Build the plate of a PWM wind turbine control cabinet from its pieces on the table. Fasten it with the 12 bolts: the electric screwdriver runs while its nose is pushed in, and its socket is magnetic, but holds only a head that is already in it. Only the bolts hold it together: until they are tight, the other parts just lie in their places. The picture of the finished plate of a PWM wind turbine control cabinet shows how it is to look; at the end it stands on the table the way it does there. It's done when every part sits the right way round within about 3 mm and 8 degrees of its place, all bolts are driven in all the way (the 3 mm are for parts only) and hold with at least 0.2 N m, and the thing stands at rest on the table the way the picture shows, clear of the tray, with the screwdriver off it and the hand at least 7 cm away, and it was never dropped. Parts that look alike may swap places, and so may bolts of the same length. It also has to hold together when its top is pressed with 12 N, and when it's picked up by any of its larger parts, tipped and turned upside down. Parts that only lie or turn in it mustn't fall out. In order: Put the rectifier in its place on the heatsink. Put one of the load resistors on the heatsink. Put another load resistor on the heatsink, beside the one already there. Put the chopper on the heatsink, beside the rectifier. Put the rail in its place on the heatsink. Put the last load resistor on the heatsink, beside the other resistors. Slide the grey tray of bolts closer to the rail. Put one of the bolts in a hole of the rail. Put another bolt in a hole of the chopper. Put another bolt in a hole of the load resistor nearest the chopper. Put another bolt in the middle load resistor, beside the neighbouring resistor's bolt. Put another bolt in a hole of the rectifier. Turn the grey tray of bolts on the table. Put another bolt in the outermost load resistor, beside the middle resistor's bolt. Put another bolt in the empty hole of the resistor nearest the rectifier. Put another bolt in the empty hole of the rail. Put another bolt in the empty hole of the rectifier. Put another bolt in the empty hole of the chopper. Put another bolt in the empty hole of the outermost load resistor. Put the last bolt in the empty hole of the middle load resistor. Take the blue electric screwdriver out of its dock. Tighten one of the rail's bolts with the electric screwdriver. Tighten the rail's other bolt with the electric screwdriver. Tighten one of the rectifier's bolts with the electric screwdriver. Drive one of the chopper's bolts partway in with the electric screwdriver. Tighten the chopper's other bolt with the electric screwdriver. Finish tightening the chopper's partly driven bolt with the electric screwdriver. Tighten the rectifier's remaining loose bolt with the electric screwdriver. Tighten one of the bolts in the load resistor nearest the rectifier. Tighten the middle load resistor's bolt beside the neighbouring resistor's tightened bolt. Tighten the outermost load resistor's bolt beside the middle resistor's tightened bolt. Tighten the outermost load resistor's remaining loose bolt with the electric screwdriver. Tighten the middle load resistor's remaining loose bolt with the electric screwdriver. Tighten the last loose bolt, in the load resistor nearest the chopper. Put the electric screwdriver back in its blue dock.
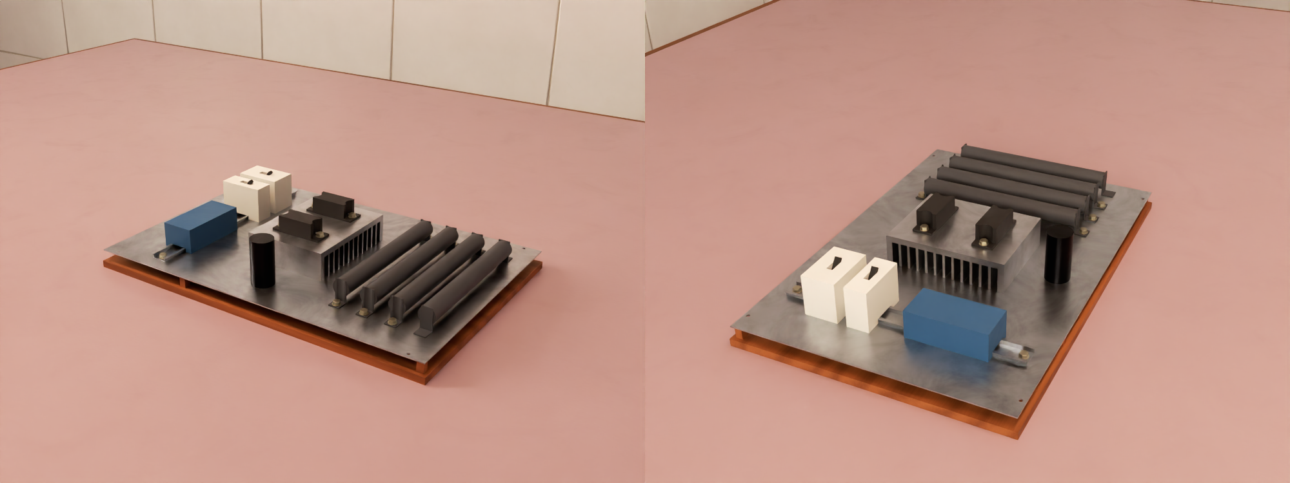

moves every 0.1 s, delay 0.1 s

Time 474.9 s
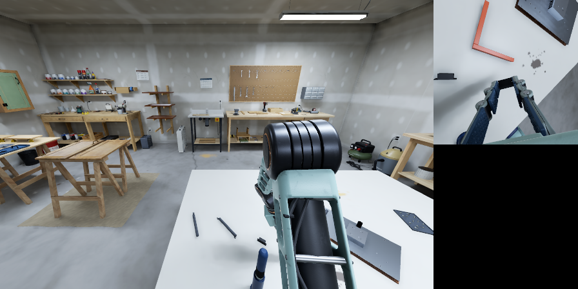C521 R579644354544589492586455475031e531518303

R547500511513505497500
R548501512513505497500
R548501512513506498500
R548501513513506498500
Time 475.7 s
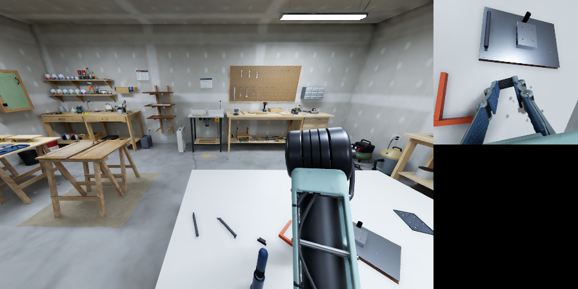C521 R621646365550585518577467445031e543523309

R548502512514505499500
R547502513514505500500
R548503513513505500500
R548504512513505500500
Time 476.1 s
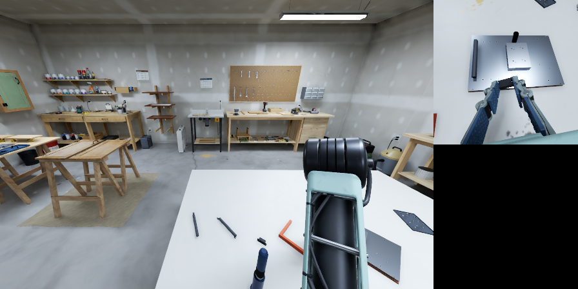C521 R643647370552580530571479433031e555529312

R547503512514504500500
R545505512513504500500
R542508511512504501500
R534510509510503501500
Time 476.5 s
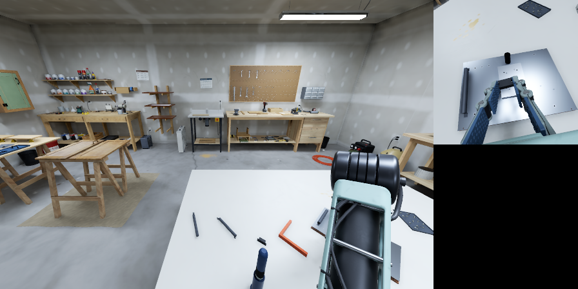C521 R665650376554573542566494425031e575538311

R525510507508502500500
R514509505505501500500
R506507503503501500500
R502504501
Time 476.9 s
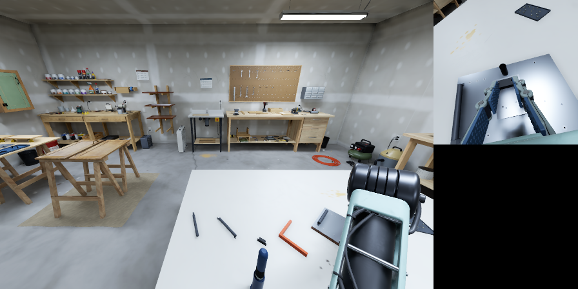C521 R673653378554570546564501423031e582543311

R500501501
hold
hold
hold
hold
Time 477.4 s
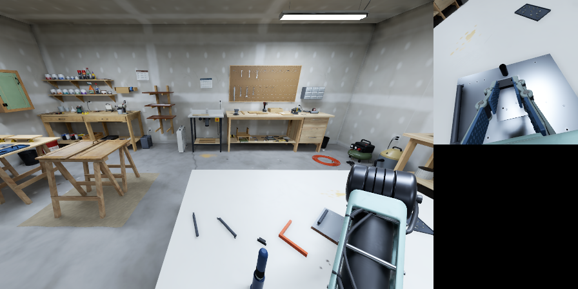C521 R673654378555569547564501423031e582544311

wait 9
R500501500
R501503500
R501505501500500501500
R501507501
R501506500
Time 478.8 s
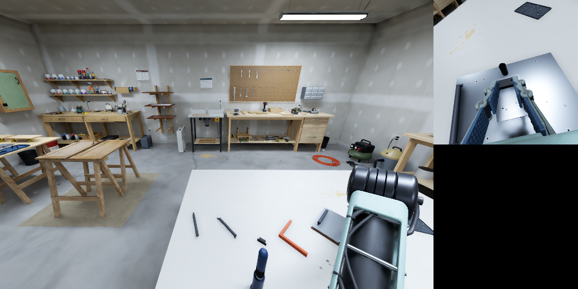C521 R673655378554570547564502423031e583545311

R501504500
R500502500
R500501500
hold
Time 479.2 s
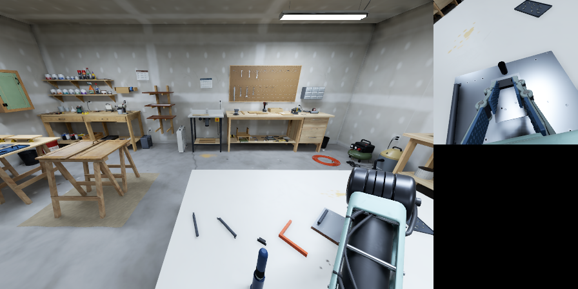C521 R673657378554570547564502423031e584546312

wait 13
R500500500499500501500
R500500500498500502500
R501499500497500502500
R500500501
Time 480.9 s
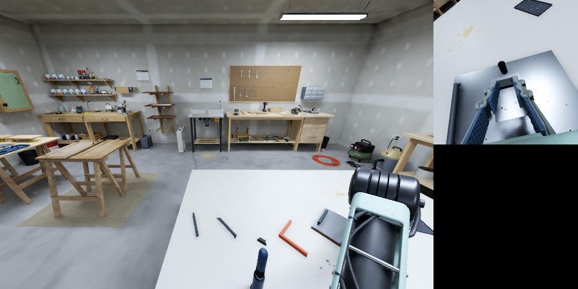C521 R673657378553571546564501423031e585546311

R500501500
hold
R500501500
R500502500
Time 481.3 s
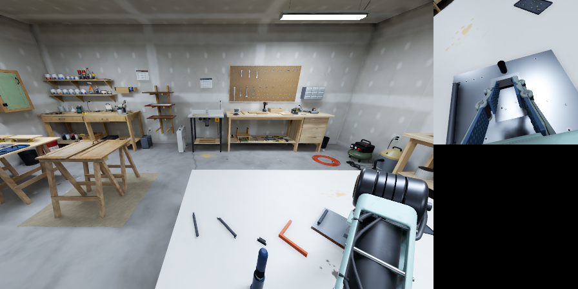C521 R673657378553572545564501423031e586546310

R500502500
hold
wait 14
R500502500501500500500
R500501500
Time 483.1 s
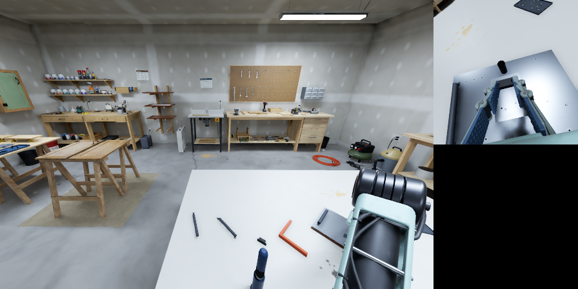C521 R674657378553572545564501423031e586547310

R500501500501500499500
hold
R500501500500500500500
hold
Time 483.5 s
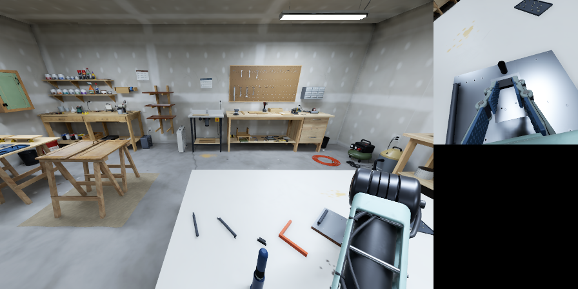C521 R674657378553571546564502423031e585547311

hold
hold
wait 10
R500501500499500501500
R500501500499500502500
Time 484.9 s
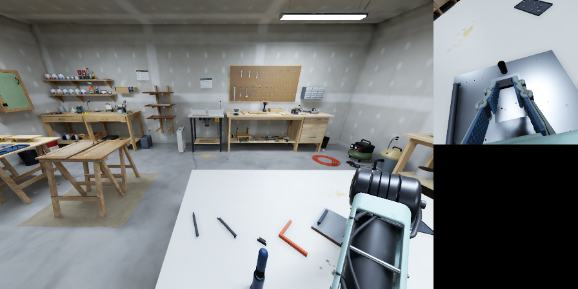C521 R674657378553571546564502423031e585547311

R500501499
hold
hold
R500501500499500501500
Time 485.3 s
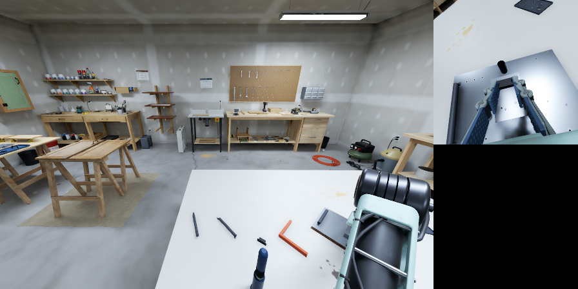C521 R674657378552572546564502423031e586546310

hold
hold
hold
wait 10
R500502500500500500500
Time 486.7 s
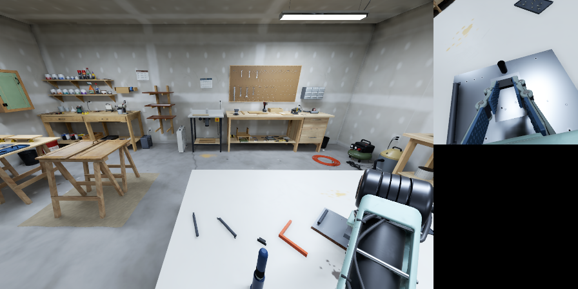C521 R674657378552572545564502423031e587546309

R500502500501501499500
hold
hold
R500501500500500500500
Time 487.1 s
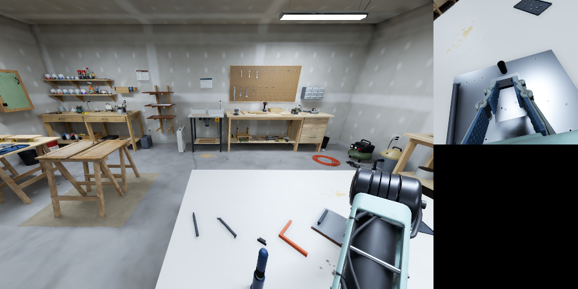C521 R674657378553571546564502423031e585547311

hold
hold
hold
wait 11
R500502501500500500514
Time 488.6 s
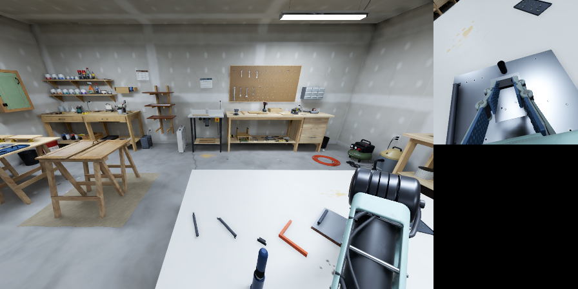C521 R674657378553571546564502423031e585547311

R500502501500500500512
hold
hold
hold
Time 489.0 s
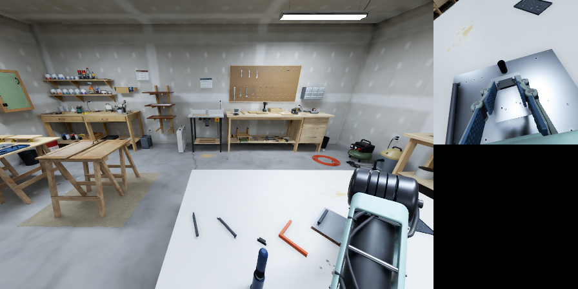C521 R673658378553571546564502423043e585547312

hold
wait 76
R500500500500500500479
hold
hold
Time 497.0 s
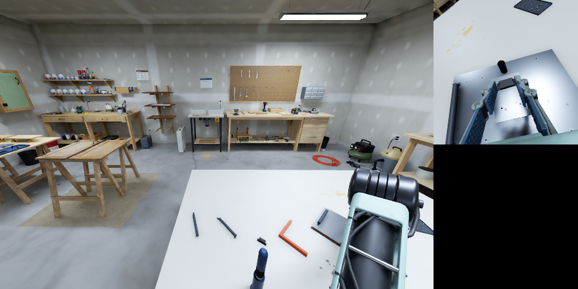C521 R673658378553571546564502423038e585547312

hold
hold
hold
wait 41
R500500500500500500514
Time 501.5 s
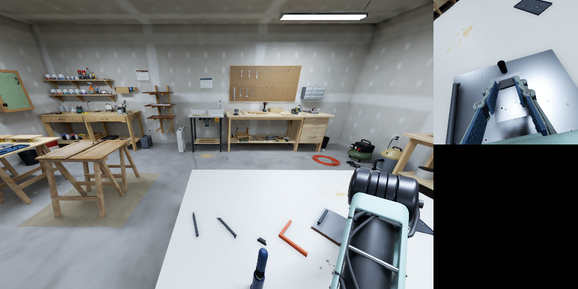C521 R673658378553571546564502423037e585547312

R500499500500500500506
hold
R500498500
hold
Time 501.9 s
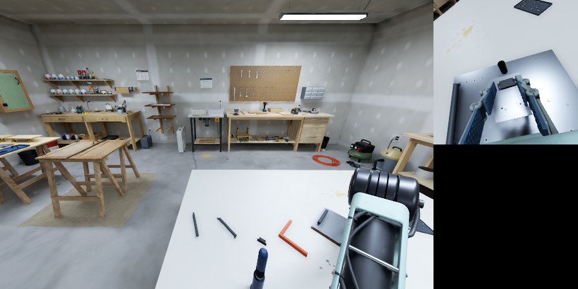C521 R673658378553571546564502423043e585547312

hold
R500500500500500500478
hold
hold
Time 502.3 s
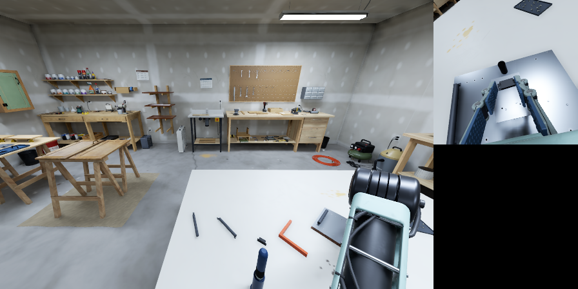C521 R673657378553571546564502423034e585547311

hold
hold
hold
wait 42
R500500500499500501500
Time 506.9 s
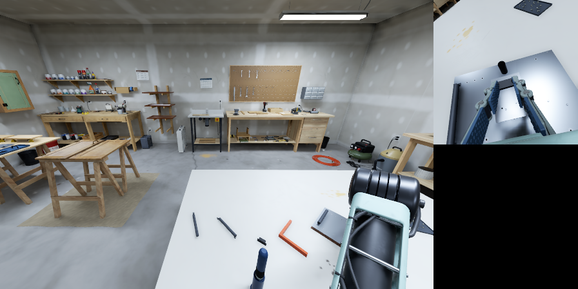C521 R673657378554571546564502423031e585547311

hold
R500499500498500502500
R501499501497500504500
R501499501496500505500
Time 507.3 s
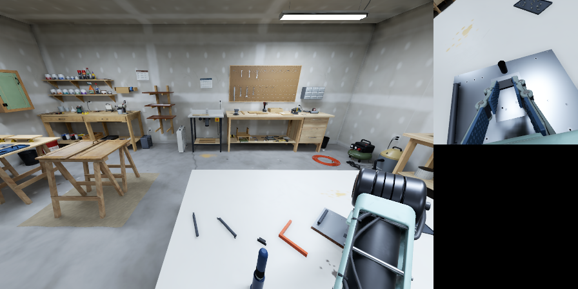C521 R673657378552573544564501423031e586546310

R502498500496499505500e521502478
R501498500497499504500
R502499500498500502500
R500500501
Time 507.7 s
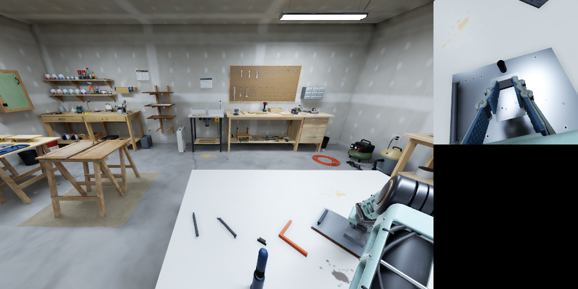C521 R674656379547579540564501423031e594547302

hold
hold
hold
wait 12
R500500500501500499500
